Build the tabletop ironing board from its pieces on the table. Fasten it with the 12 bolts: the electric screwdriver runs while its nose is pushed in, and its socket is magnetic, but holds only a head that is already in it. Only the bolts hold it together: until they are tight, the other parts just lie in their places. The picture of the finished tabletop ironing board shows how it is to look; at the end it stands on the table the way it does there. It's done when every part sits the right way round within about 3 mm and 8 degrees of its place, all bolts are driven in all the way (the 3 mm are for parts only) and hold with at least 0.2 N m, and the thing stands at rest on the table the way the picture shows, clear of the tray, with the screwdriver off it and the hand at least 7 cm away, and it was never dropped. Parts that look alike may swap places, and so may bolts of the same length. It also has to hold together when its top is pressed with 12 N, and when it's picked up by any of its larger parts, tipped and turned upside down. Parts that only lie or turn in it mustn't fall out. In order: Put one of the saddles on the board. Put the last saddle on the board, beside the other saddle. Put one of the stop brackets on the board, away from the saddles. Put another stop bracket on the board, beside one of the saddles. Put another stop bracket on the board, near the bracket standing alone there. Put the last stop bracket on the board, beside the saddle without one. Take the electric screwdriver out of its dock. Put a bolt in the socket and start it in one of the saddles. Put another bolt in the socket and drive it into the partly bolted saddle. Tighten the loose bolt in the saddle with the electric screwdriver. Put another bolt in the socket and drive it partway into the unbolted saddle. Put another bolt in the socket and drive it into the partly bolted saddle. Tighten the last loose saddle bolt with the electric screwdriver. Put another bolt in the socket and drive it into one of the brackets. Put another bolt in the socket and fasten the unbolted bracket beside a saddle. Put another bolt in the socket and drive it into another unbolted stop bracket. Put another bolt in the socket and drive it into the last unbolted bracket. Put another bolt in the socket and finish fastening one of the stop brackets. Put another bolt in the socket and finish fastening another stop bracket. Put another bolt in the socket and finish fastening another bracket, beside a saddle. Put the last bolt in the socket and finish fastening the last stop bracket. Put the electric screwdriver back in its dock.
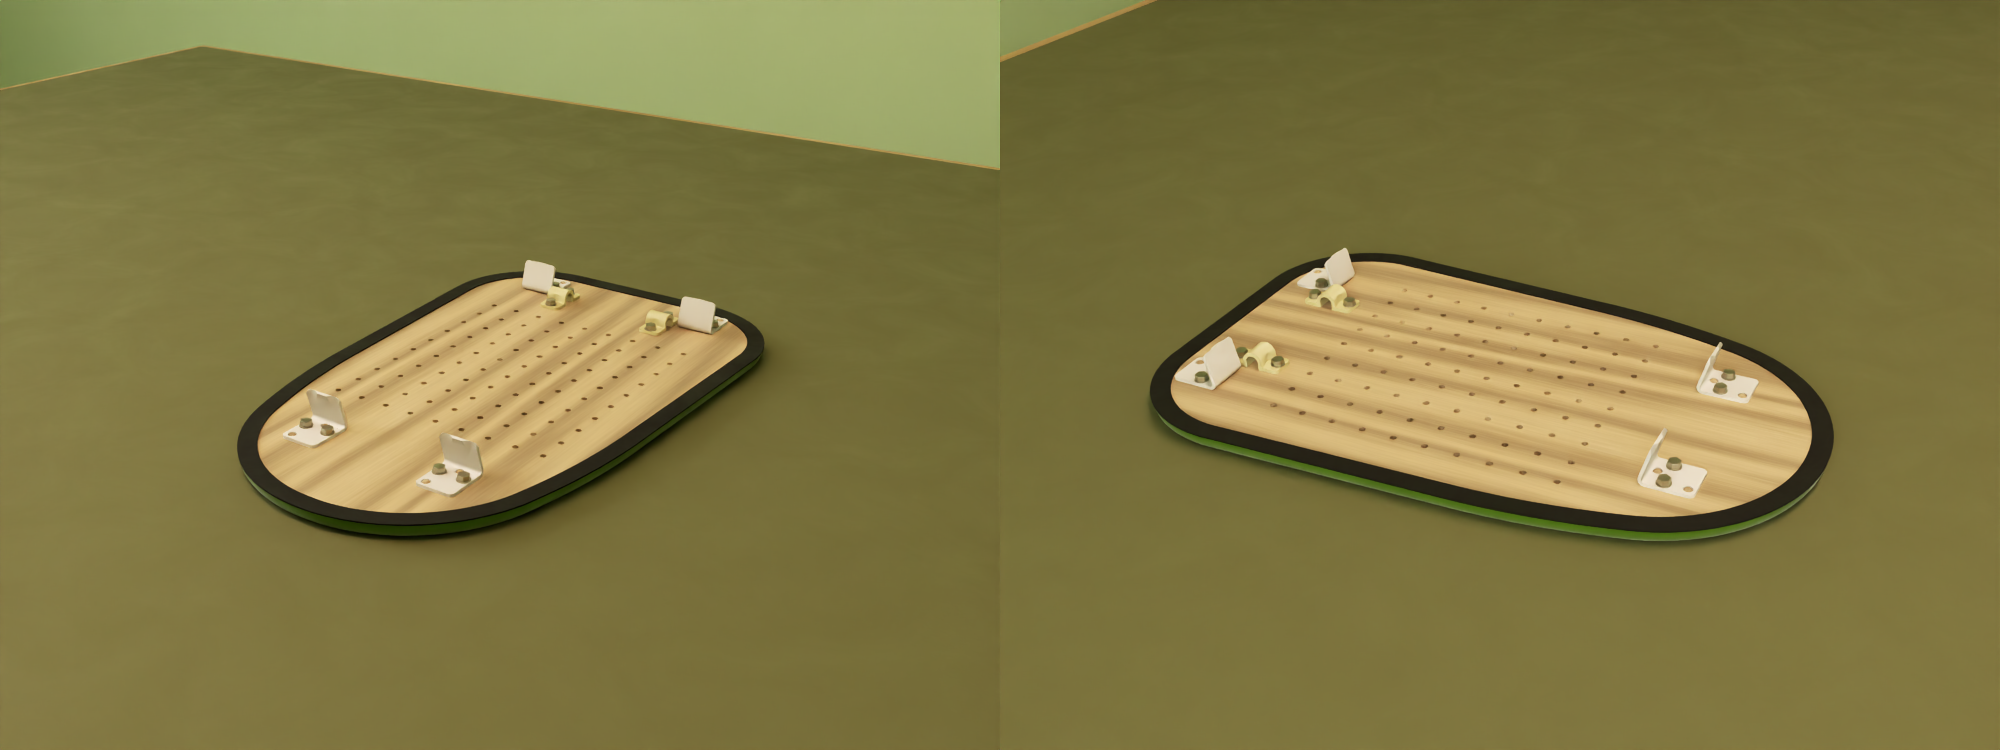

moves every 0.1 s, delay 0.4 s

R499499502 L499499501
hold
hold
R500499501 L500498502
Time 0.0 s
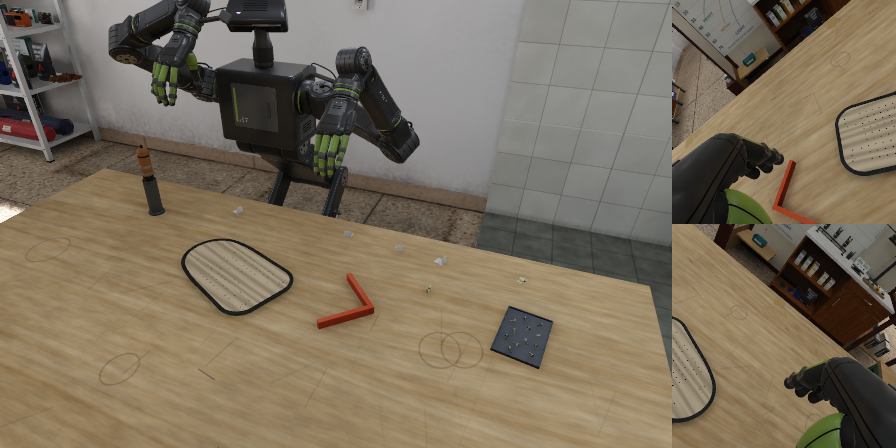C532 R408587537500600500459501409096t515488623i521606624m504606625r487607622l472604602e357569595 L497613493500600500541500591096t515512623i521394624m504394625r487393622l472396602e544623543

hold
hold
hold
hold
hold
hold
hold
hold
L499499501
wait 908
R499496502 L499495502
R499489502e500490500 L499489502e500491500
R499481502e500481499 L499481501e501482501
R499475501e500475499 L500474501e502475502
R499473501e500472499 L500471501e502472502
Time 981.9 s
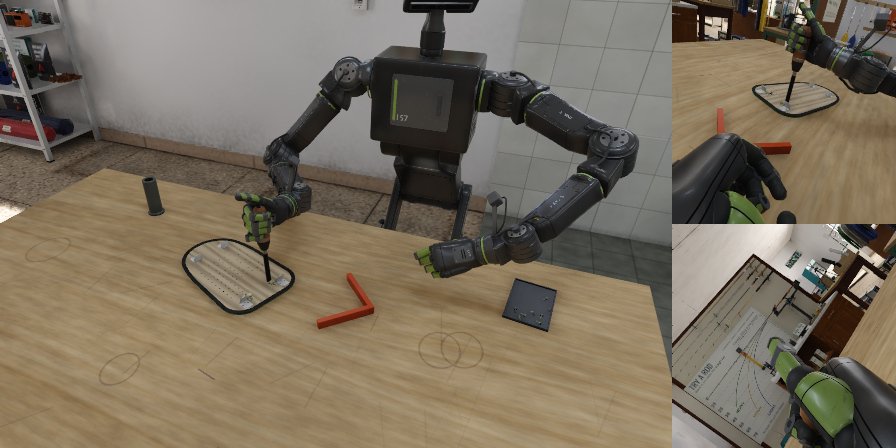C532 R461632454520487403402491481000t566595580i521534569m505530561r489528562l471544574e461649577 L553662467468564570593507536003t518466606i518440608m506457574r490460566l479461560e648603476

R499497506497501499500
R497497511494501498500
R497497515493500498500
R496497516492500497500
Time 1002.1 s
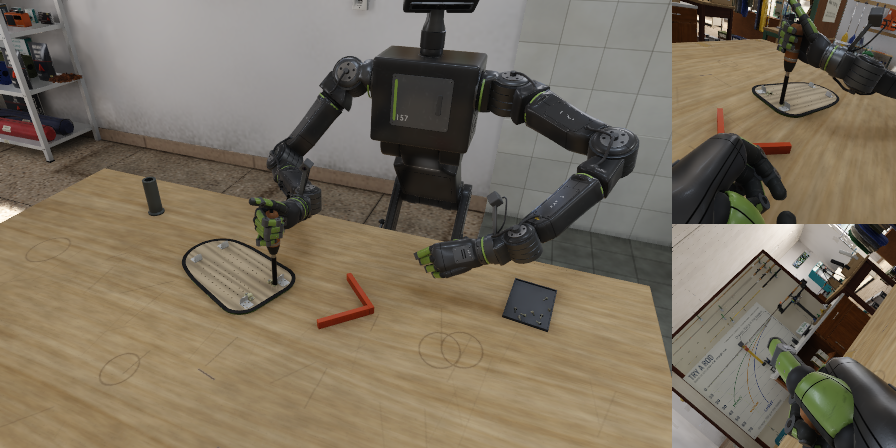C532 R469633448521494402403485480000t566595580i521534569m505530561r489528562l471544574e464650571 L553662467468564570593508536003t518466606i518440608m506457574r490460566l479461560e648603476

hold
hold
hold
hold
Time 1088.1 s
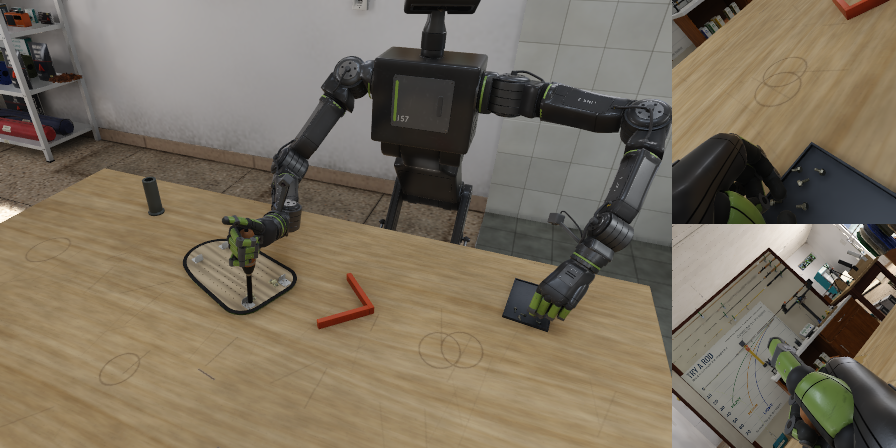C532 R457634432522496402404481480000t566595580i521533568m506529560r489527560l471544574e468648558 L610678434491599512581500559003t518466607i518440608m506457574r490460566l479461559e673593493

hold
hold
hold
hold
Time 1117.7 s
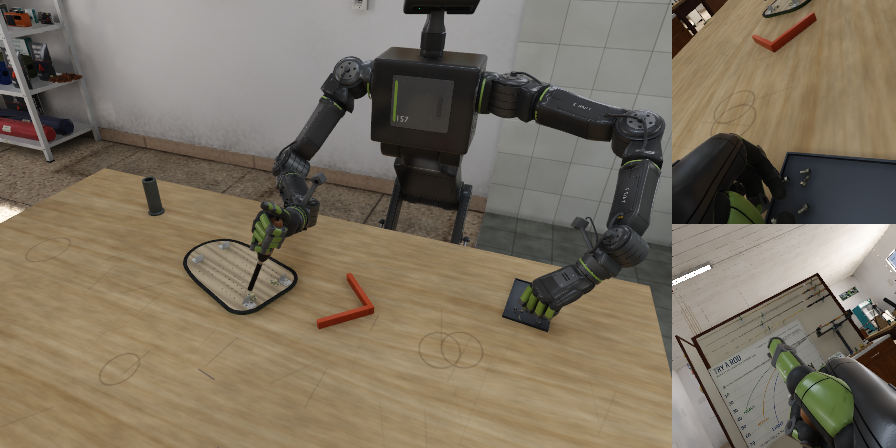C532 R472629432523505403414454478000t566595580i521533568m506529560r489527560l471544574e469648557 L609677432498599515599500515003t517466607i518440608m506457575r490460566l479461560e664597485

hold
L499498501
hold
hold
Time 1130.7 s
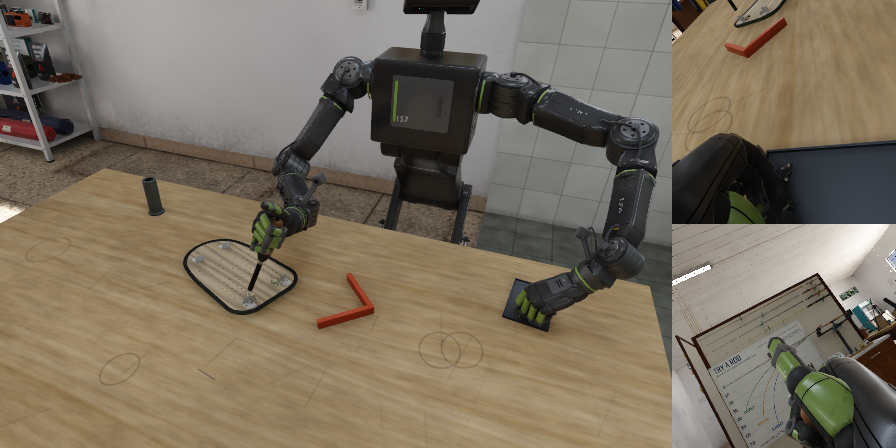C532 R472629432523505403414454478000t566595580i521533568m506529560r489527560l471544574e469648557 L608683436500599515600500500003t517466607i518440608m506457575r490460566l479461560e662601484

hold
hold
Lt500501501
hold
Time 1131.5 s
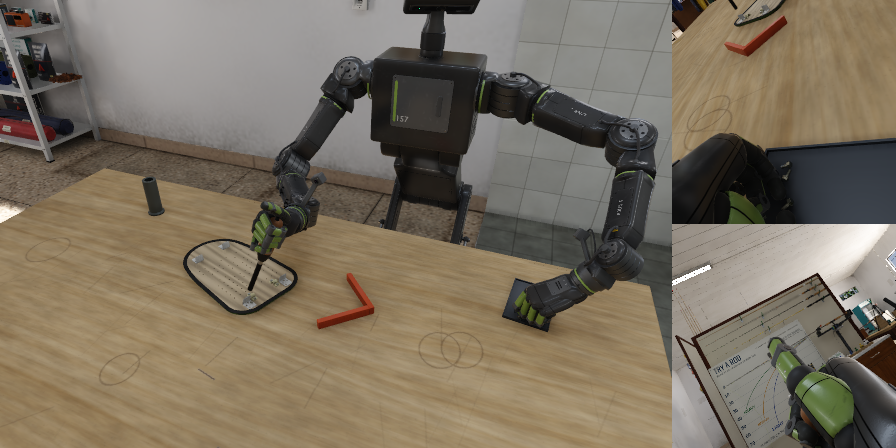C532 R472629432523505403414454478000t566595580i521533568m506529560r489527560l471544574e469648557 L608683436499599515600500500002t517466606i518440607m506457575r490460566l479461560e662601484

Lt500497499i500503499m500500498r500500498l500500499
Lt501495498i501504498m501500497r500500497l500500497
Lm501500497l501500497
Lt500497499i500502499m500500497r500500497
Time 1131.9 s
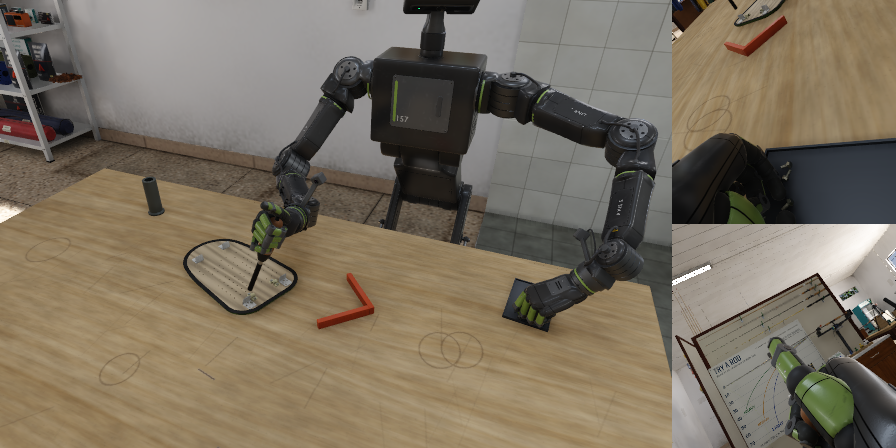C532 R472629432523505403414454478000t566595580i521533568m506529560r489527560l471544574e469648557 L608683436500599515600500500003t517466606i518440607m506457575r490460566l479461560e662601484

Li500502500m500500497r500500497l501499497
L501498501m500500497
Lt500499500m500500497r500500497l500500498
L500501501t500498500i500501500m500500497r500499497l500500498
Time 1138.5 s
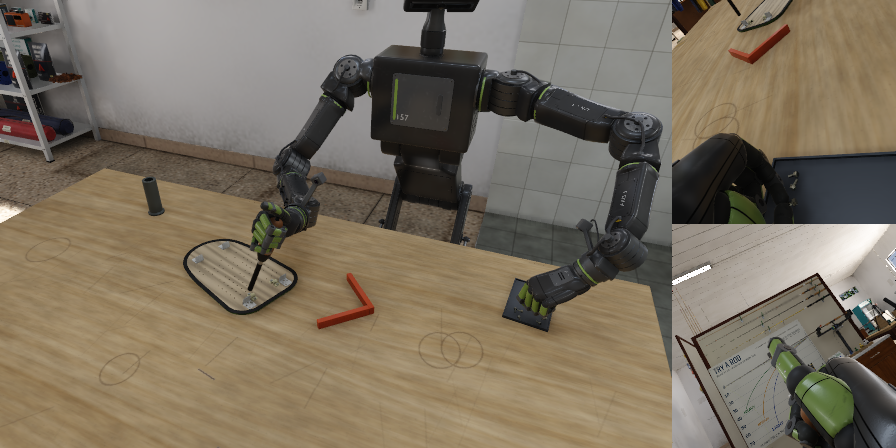C532 R472628432523505403414454478000t566595580i521533568m506529560r489527560l471544574e470647557 L608677436500599515600500500000t518460606i519446607m507456567r490459559l478459554e664597485

R535470520494497499500 L461486517518494506500t501498499
R536470519494497499500 L460486518518494506500
R537471521493496499500 L460487519518493506500
R538472524493496498500 L460488521518493506500
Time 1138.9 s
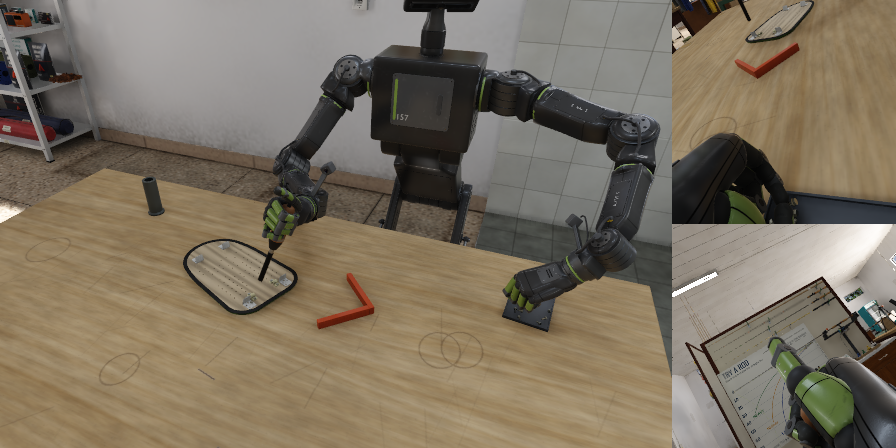C532 R482620437526498403414453478000t566595580i521533568m506529560r489527560l471544574e470649560 L597674442493594532600505507000t518460606i519446607m507456567r490459559l478459554e660598482

R537473527493497497500 L460486521518493507500t500498499e487504493
R535476529493497496500e512509499 L460485521518493507500
R534479529493496496500 L459487522518493506500
R534482529493496495500 L458489524518494506500
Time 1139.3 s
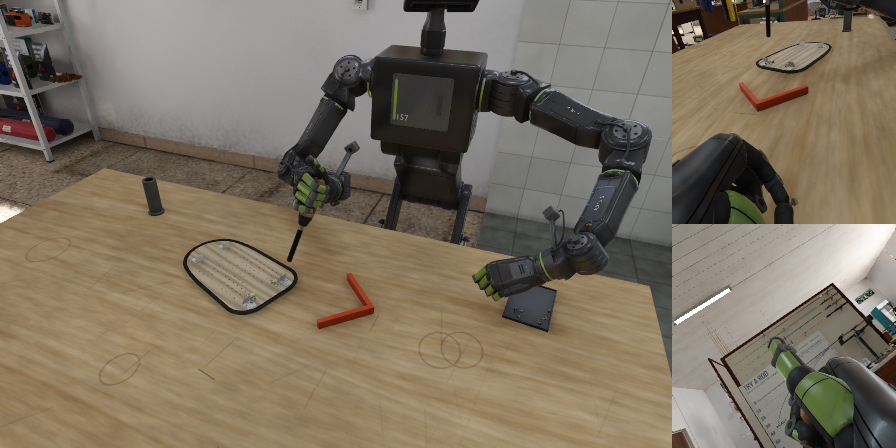C532 R499607446530488405414453478000t566595580i521533568m506529560r489527560l471544574e474652559 L579668451481581555598510519000t518460606i519447607m507456567r490459559l478459554e654600479

R534481532493496494500 L456486522517493507500
R533483535494496493500 L457487521517493507500
R531481537495496493500 L459488520517494506500
R529479538495496492500 L463490518516494505500
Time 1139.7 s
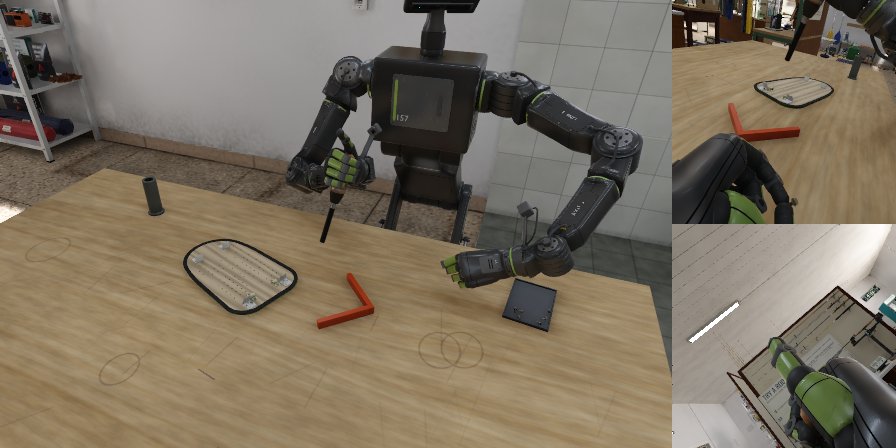C532 R514598458533476409412456479000t566595580i521533568m506529560r489527560l471544574e480656559 L561662461469561572594511531000t518460606i519447607m507456567r490459559l478459554e649604477

R525477536495496491500 L472492514512495504500
R523477534496496491500 L482495510507497503500e492505498
R524477534496496491500 L492497505503498502500
R523478532496496491500
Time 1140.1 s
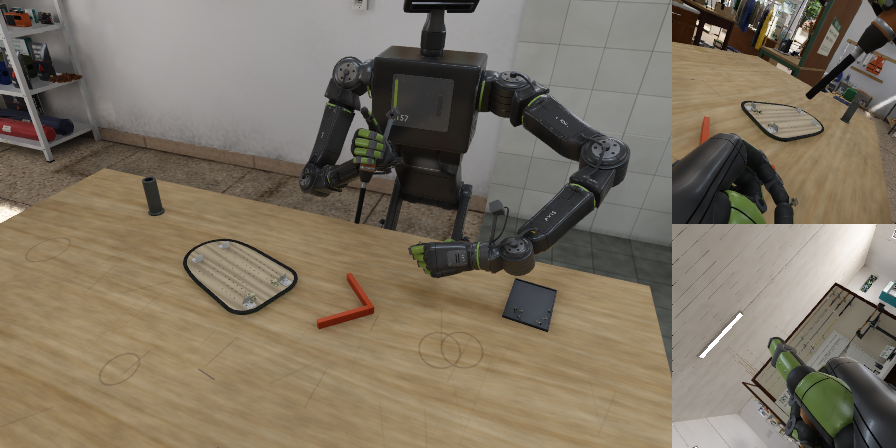C532 R528590473535465413409464478000t566595580i521533568m506529560r489527560l471544574e491661561 L543656470458538582590509542000t518460606i519447607m507456567r490459559l478459554e643609475

R517482526497497493500 L500499501
R510488517499498496500
R503494509499499498500
R500497503
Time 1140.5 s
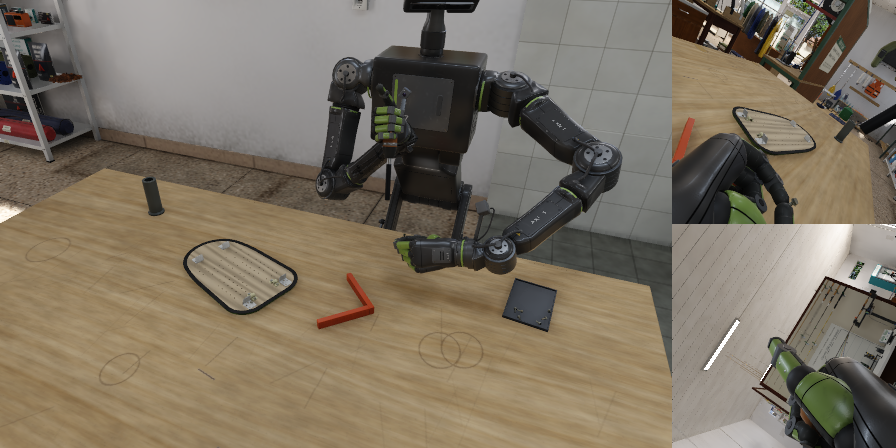C532 R539580487534455417406476474000t566595580i521533568m506529560r489527560l471544574e504664560 L539655473454531583588508546000t518460606i519447607m507456567r490459559l478459554e641611475

hold
hold
hold
hold
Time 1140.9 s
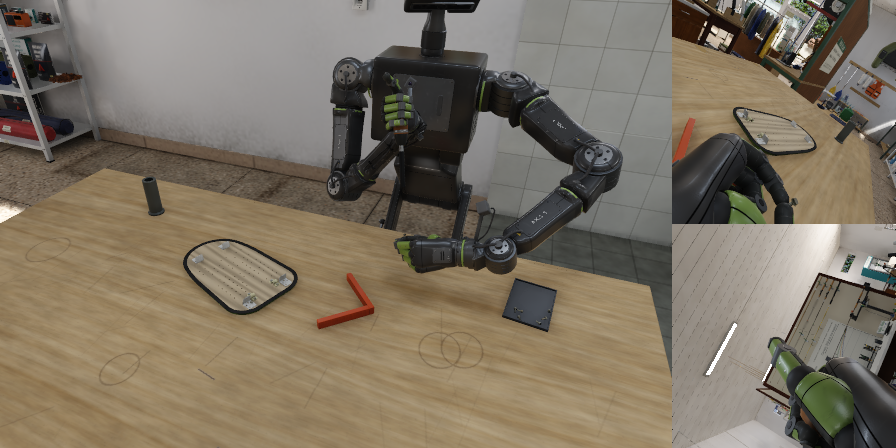C532 R542577491533452419406479473000t566595580i521533568m506529560r489527560l471544574e509665560 L539655473454532583588508546000t518460606i519447607m507456567r490459559l478459554e641611475

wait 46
R500504499 L498499504501498503500
R500512496e491501505 L497499507502494507500
R500522491 L499499507501487509500
R500531487 L502499503498479508500
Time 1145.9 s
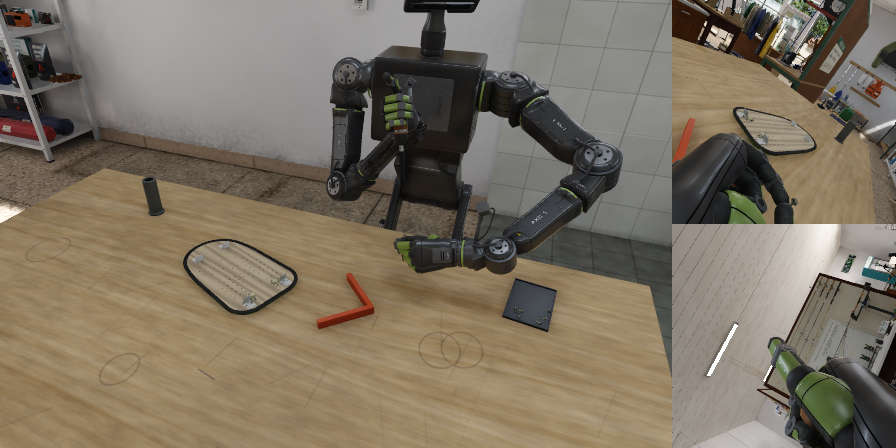C532 R542577491534452419406479473000t566595580i521533568m506529560r489527560l471544574e508665560 L539655472454532583588509546000t518460606i519447607m507456567r490459559l478459554e641611475

R502534486 L505499501497478505500
R502530488 L505499500498482502500
R501521491 L503499500499489501500
R500512494
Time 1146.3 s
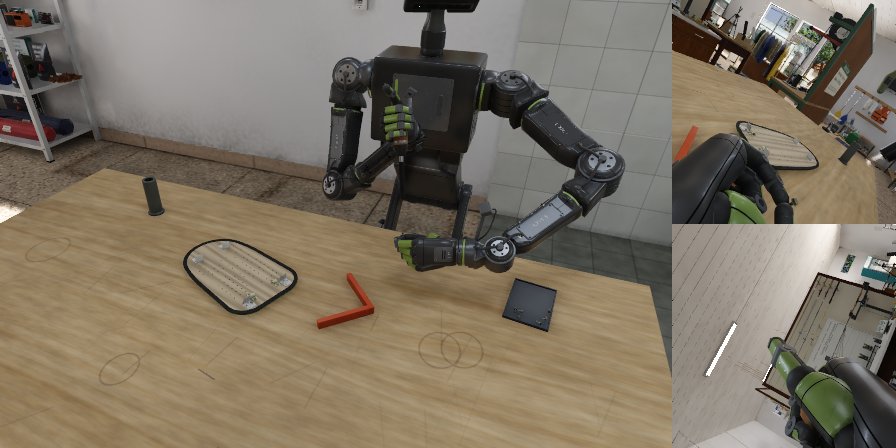C532 R542587487534452419406479473000t566595580i521533568m506529560r489527560l471544574e504666564 L538655474436525573577518561000t518460606i519447607m507456567r490459559l478459554e649617480

R500506497
R500504499
R500502501
hold
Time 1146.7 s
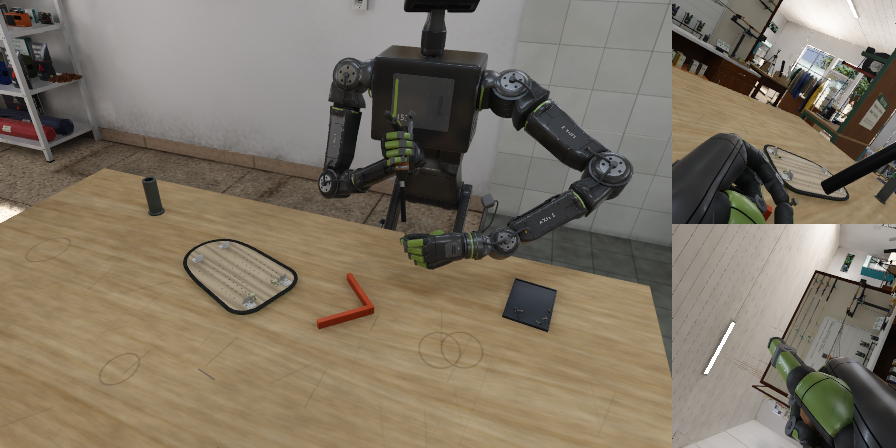C532 R543597482534452419406479473000t566595580i521533568m506529560r489527560l471544574e502666567 L539655473424525560565520574000t518460606i519447607m507456567r490459559l478459554e656622486

hold
hold
hold
hold
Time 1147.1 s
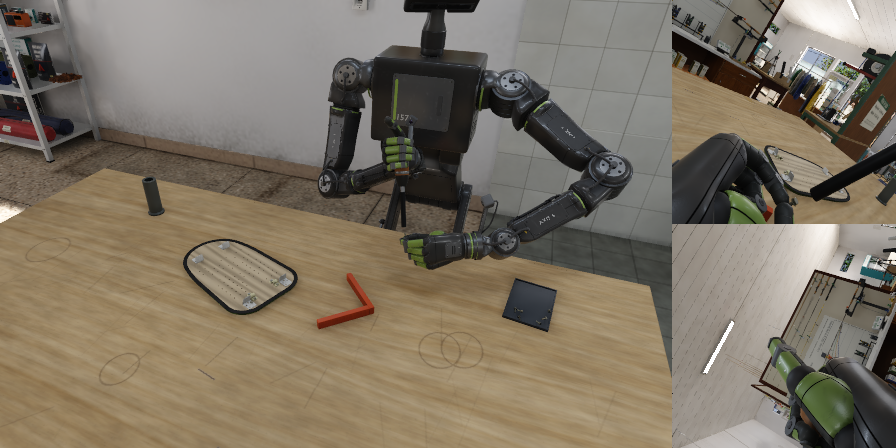C532 R543598482534452419406479473000t566595580i521533568m506529560r489527560l471544574e502667567 L539655473424525560565520574000t518460606i519447607m507456567r490459559l478459554e656622486

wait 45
R500499500
R500498499
R501499498
R501501498
R500503499
R500504499
R500503499 L500498501
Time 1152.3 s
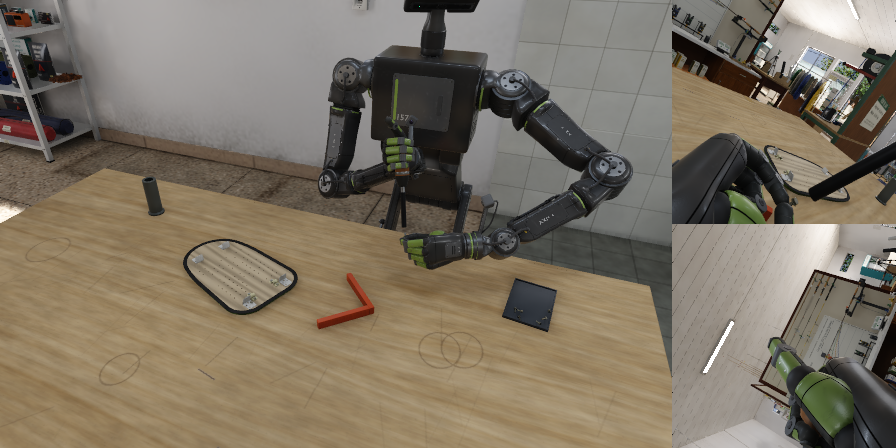C532 R543598481534452419406479473000t566595580i521533568m506529560r489527560l471544574e502666567 L539655473424525560565520574000t518460606i519447607m507456567r490459559l478459554e656622486

hold
hold
hold
hold
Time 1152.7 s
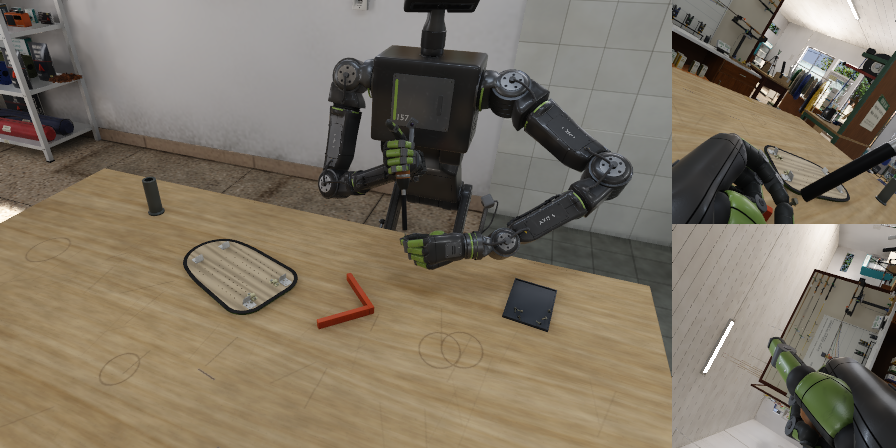C532 R543600480534452419406479473000t566595580i521533568m506529560r489527560l471544574e502666567 L539655473424525560565520574000t518460606i519447607m507456567r490459559l478459554e656622486

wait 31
Lt499498499
hold
Lt500498499
hold
hold
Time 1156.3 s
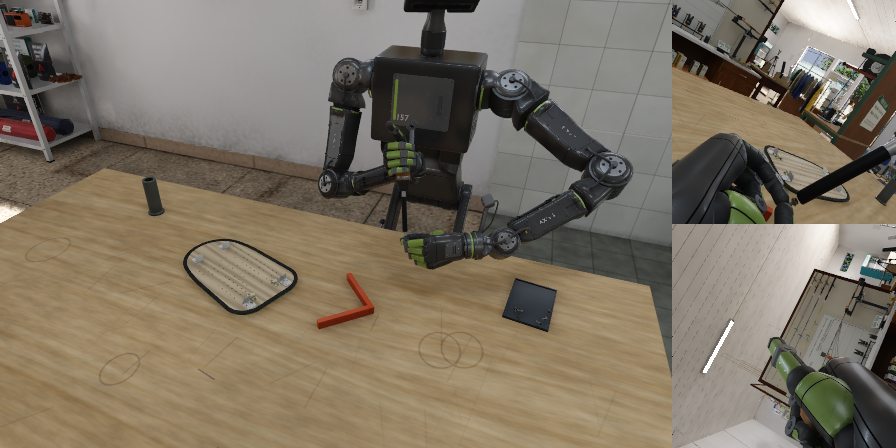C532 R543600480534452419406479473000t566595580i521533568m506529560r489527560l471544574e502666567 L539654473424525560565520574000t518460606i519447607m507456567r490459559l478459554e656622486

hold
hold
R500499502
R500501501
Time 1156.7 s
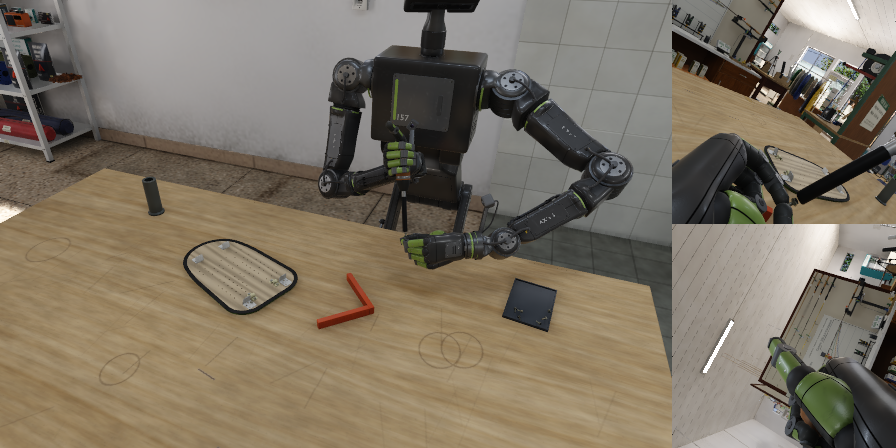C532 R543600480534452419406479473000t566595580i521533568m506529560r489527560l471544574e502666567 L539654473424525560565520574000t517460606i519447607m507456567r490459559l478459554e656622486

R501502500
hold
R500500501
hold
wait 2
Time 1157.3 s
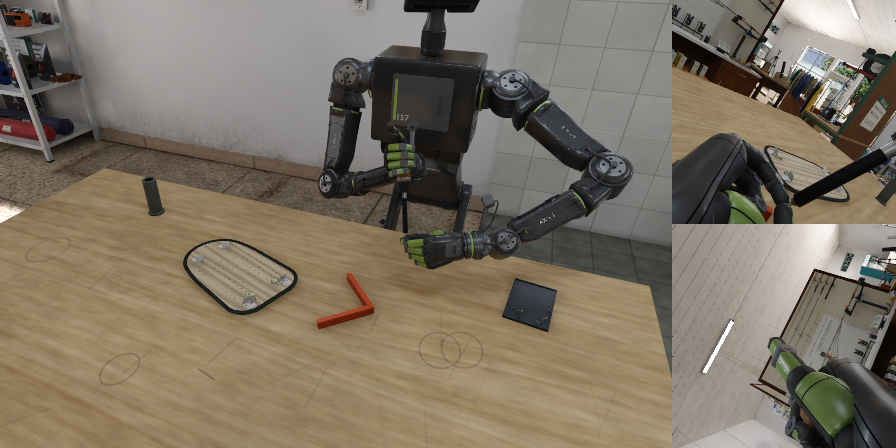C532 R544601479534452419406479473000t566595580i521533568m506529560r489527560l471544574e502667567 L539654473424525560565520574000t517460606i519447607m507456567r490459559l478459554e656622486

hold
hold
hold
hold
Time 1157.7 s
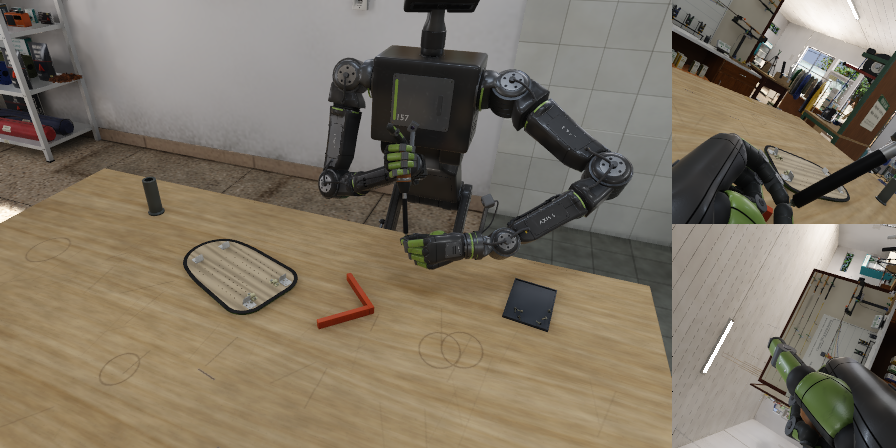C532 R544601479534452419406479473000t566595580i521533568m506529560r489527560l471544574e502667567 L539655473424525560565520574000t517460606i519447607m507456567r490459559l478459554e656622486

hold
hold
hold
hold
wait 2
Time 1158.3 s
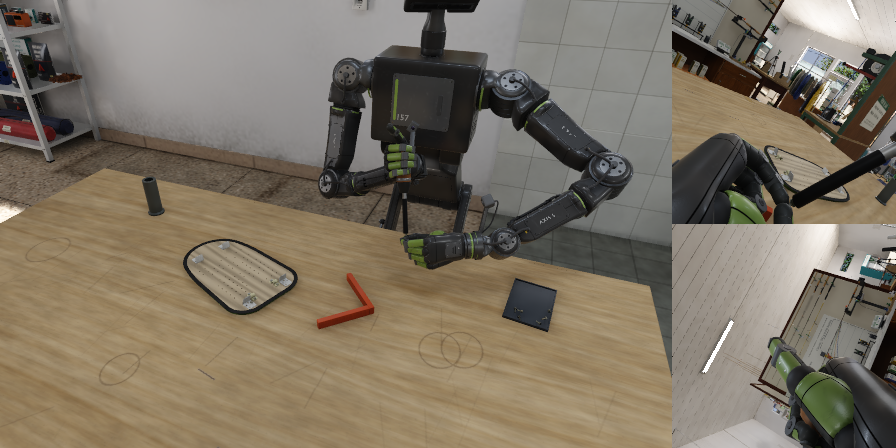C532 R544601479534452419406479473000t566595580i521533568m506529560r489527560l471544574e502667567 L539654473424525560565520574000t517460606i519447607m507456567r490459559l478459554e656622486

L499499501
L499500502
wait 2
L499498502499497501500
L499498503499491504500
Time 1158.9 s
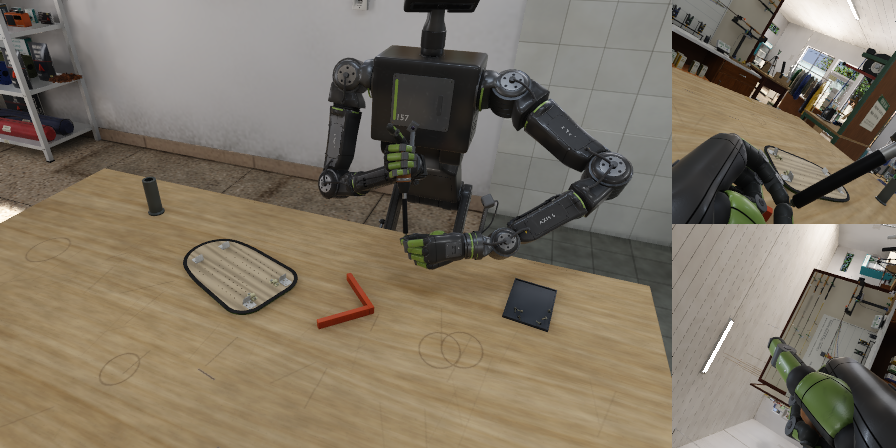C532 R544601479534452419406479473000t566595580i521533568m506529560r489527560l471544574e502667567 L539655473424525560565520574000t517460606i519447607m507456567r490459559l478459554e656622486

L500499503499488505500
L501499503499490504500
L499499502500497501500
L498499501501507498500
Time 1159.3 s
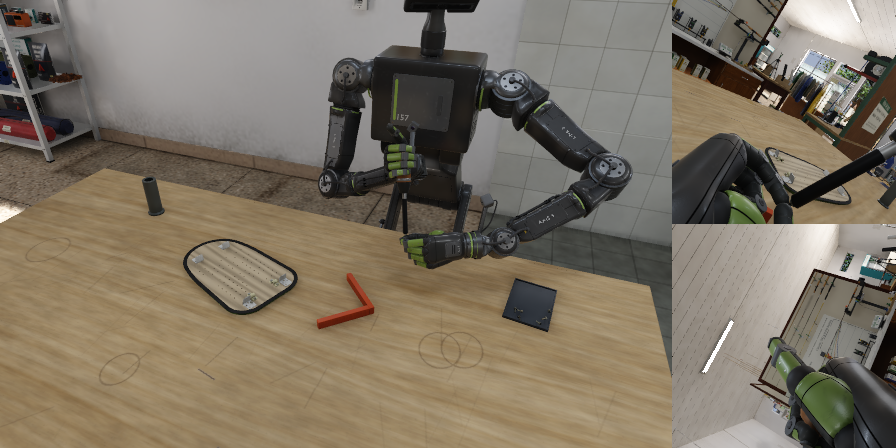C532 R544602479534452419406479473000t566595580i521533568m506529560r489527560l471544574e502667567 L539654473420523555560523577000t517460606i519447607m507456567r490459559l478459554e657625489

L497498500501515494500
L498498499500517492500
L498498499500516493500
L499498500501512494500
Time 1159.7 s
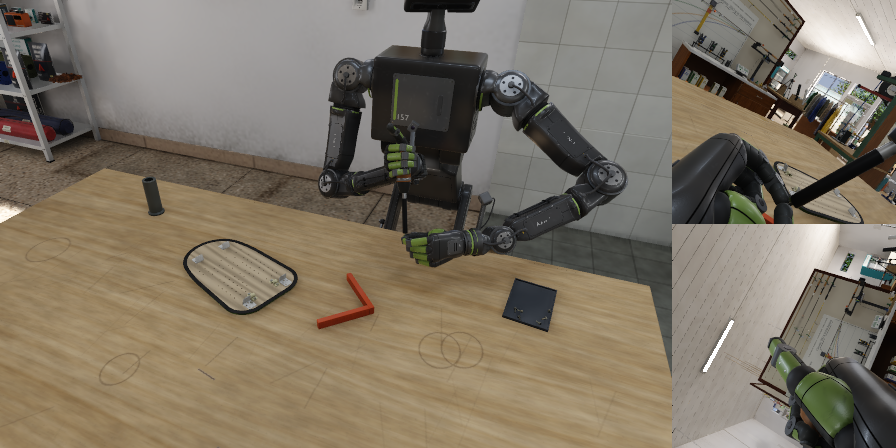C532 R544601479534453419406479473000t566595580i521533568m506529560r489527560l471544574e502667567 L539654474417521552556524579000t517460606i519447607m507456567r490459559l478459554e658628491

L499499501501508496500
L499501500500504498500
L500503500499499500500
L501504499499494503500
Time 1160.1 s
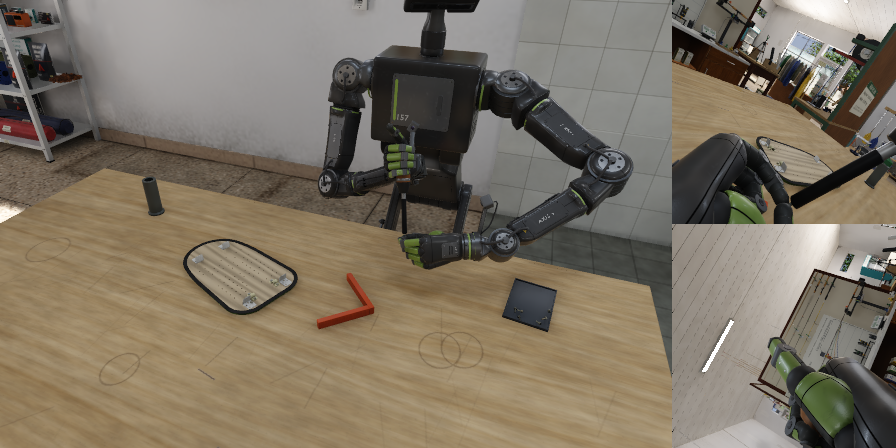C532 R544602479534453419406479473000t566595580i521533568m506529560r489527560l471544574e502667567 L539654473433528569574516565000t517460606i519447607m507456567r490459559l478459554e651616481

L501505499499490504500t501498499i500501500
L500505500499489505500t500499500
L500504500499491504500
L499497501500502499500i500501500
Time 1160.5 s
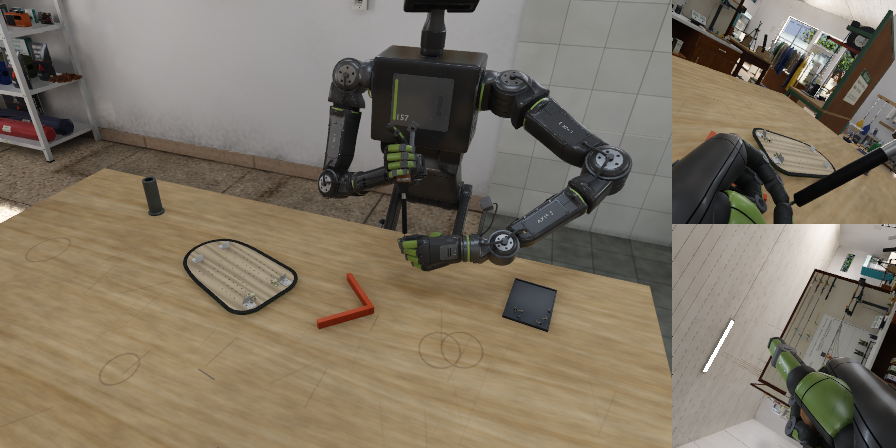C532 R544602479534452419406479473000t566595580i521533568m506529560r489527560l471544574e502667567 L539656473433528569574517565000t518459605i519448606m507456567r490459559l478459554e651617481

Lt500498499
L499497501
hold
hold
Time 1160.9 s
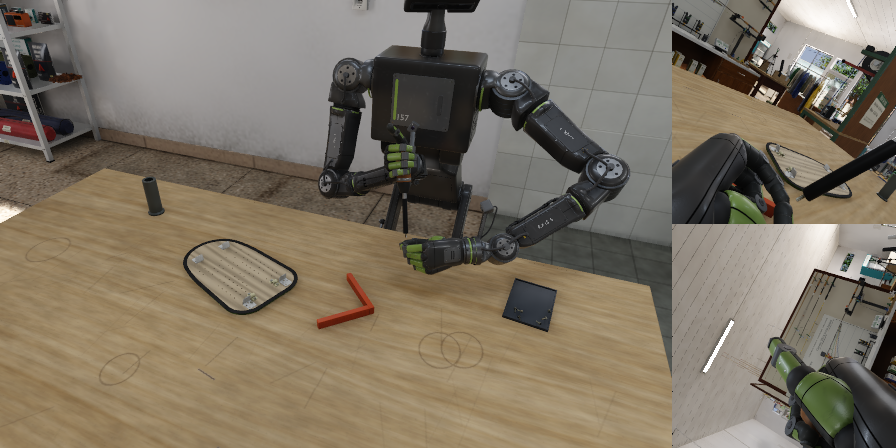C532 R544601479534452419406479473000t566595580i521533568m506529560r489527560l471544574e502667567 L539657472426526563568520571000t518459606i519448607m507456567r490459559l478459554e653621484

hold
hold
hold
hold
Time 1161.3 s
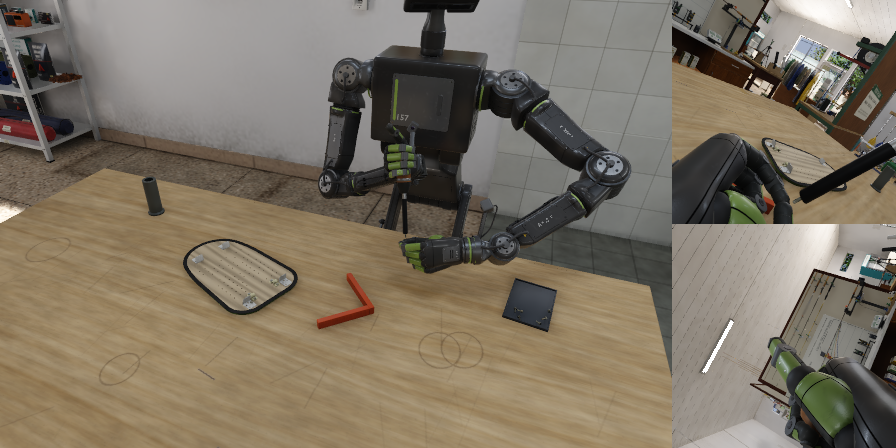C532 R544601479534452419406479473000t566595580i521533568m506529560r489527560l471544574e502667567 L539657472428527564569519570000t518458606i519448607m507456567r490459559l478459554e653620483

hold
hold
hold
hold
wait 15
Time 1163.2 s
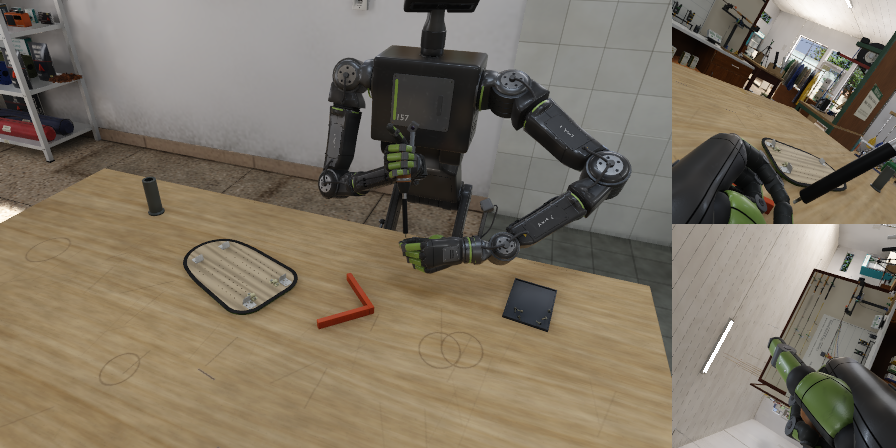C532 R544601479534452419406479473000t566595580i521533568m506529560r489527560l471544574e502667567 L539657472428527564569519570000t518458606i519448607m507456567r490459559l478459554e653620483

hold
hold
hold
hold
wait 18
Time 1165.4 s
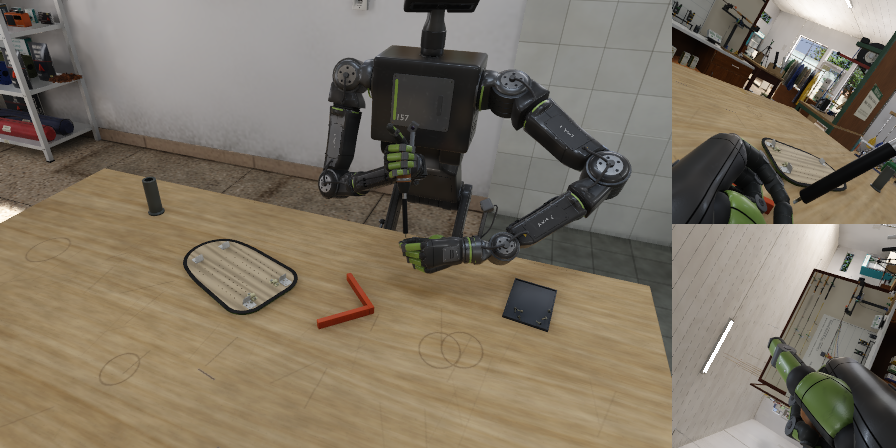C532 R544601479534452419406479473000t566595580i521533568m505529560r489527560l471544574e502667567 L539657472428527564569519570000t518458606i519448607m507456567r490459559l478459554e653620483

hold
hold
hold
hold
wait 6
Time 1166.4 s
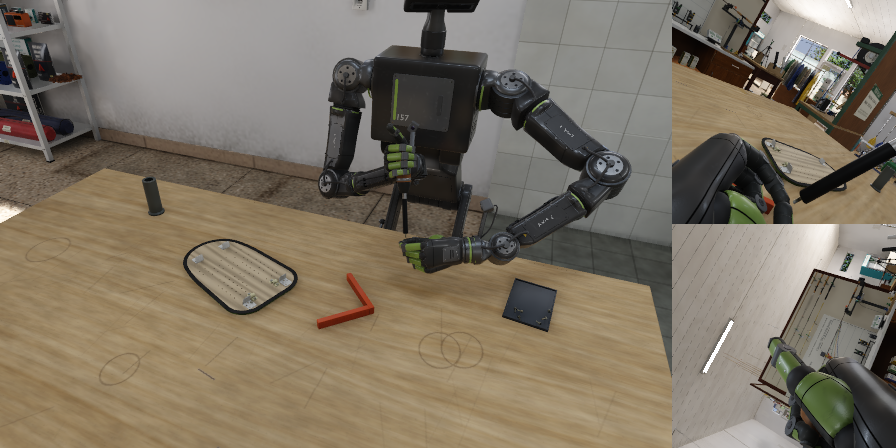C532 R544601479534452419406479473000t566595580i521533568m506529560r489527560l471544574e502667567 L539657472428527564569519570000t518458606i519448607m507456567r490459559l478459554e653620483

hold
hold
hold
hold
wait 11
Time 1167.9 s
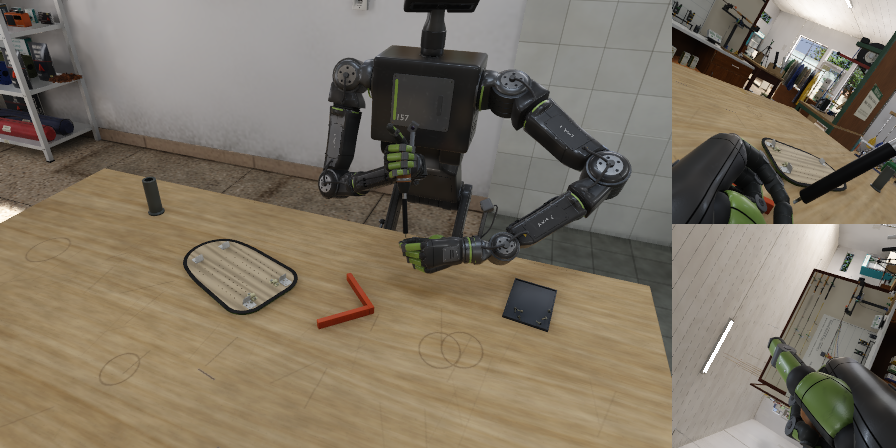C532 R544601479534452419406479473000t566595580i521533568m506529560r489527560l471544574e502667567 L539657472428527564569519570000t518458606i519448607m507456567r490459559l478459554e653620483

hold
hold
hold
hold
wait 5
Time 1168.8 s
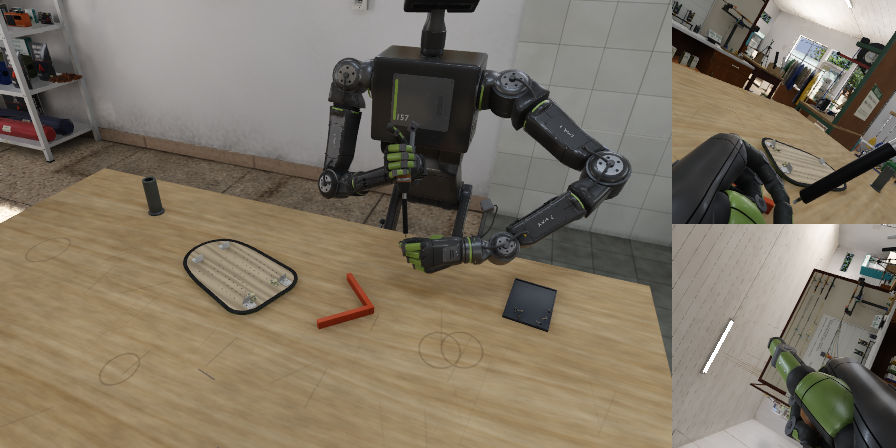C532 R544601479534452419406479473000t566595580i521533568m505529560r489527560l471544574e502667567 L539657472428527564569519570000t518458606i519448607m507456567r490459559l478459554e653620483

hold
hold
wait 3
R498494503 L503500498498501500500t500499500m500500501r500500501l501500501
R496486506501500501500 L508502494493504500500t500503500i500497500m500501503r500500502l500500502
